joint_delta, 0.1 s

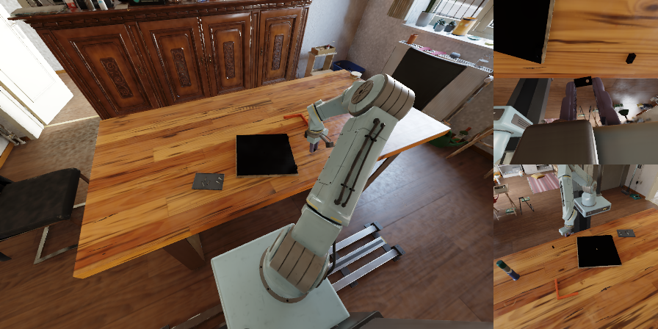R joints 60 48 31 94 -57 65 -44, 448 -371 122, -17 -6 -98, 27 -96 1, 23. Torso joints 514. Base. Camera 11 155 737, 59 -25 -77, -39 -92 0

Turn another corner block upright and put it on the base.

R520469530584552385623477
